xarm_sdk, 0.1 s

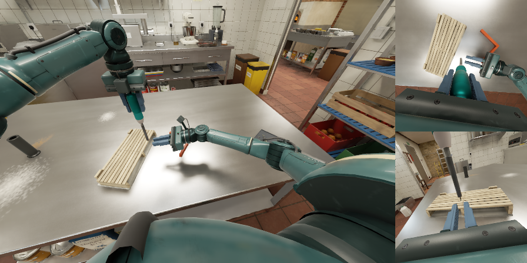R 549 -1 97, 26 95 -16, 96 -27 0, 14. L 560 31 270, 1 0 -100, -27 -96 0, 35. Base. Head -21 42. Camera 108 -30 520, 69 -26 -67, -35 -93 0
right.set_servo_cartesian([549.3, -0.6, 96.6, 179.4, -80.9, 75.1])
right.set_gripper_position(108)
left.set_servo_cartesian([559.6, 30.7, 270.4, 179.9, -0.5, -15.5])
left.set_gripper_position(267)
base.move(0.0, 0.0, 0.0)
head.move(-20.8, 42.0)

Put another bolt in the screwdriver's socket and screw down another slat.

right.set_servo_cartesian([552.8, 0.2, 95.9, 180.2, -79.4, 74.3])
right.set_gripper_position(0)
left.set_servo_cartesian([572.2, 66.6, 266.4, 179.9, -0.5, -15.6])
left.set_gripper_position(0)
base.move(0.0, 0.1, 0.0)
